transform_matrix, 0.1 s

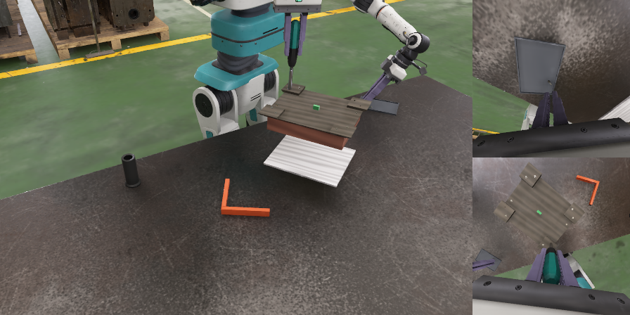R 346 -146 322, 1 -2 -100, -70 -72 0, 27. L 434 242 44, -40 -31 -86, 60 -80 1, 8. Base. Camera 1045 -1125 802, -56 58 -59, 72 69 0
right matrix: 0.718 -0.695 0.015 0.346 -0.695 -0.719 -0.017 -0.146 0.023 0.002 -1.000 0.322; gripper: 0.027
left matrix: 0.692 0.603 -0.398 0.434 0.519 -0.798 -0.306 0.242 -0.502 0.005 -0.865 0.044; gripper: 0.008
base: 0.000 0.000 0.000

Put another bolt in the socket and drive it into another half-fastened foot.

right matrix: 0.349 -0.937 0.011 0.345 -0.937 -0.349 -0.029 -0.146 0.031 0.000 -1.000 0.323; gripper: 0.000
left matrix: 0.692 0.603 -0.398 0.434 0.519 -0.798 -0.306 0.242 -0.502 0.006 -0.865 0.044; gripper: 0.009
